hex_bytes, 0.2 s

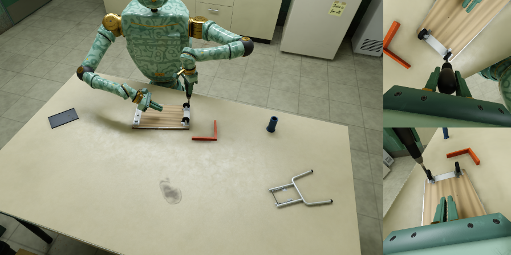R -168 1022 1011, 82 57 -3, -4 1 -100, 5. L -12 937 1071, -1 100 0, -47 0 88, 34. Base. Camera 1854, 0 76 65, 100 -1 0

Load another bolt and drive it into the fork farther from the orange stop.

800800800800800800EF0800800800800800800C79800800800
